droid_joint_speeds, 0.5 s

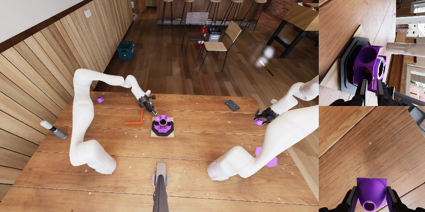R joints -53 44 -4 88 1 50 11, 400 -719 69, 1 5 -100, -62 -78 -4, 47. L joints -20 79 -54 78 -3 75 25, 423 71 91, -64 -65 -40, -24 -32 91, 16. Camera -85 4 819, 62 3 -79, 5 -100 0

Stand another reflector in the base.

[-0.07, -0.05, -0.35, 0.16, -0.07, 0.17, 0.51, 0.55, -0.06, -0.14, 0.20, 0.10, -0.33, -0.10, -0.66, 0.77]
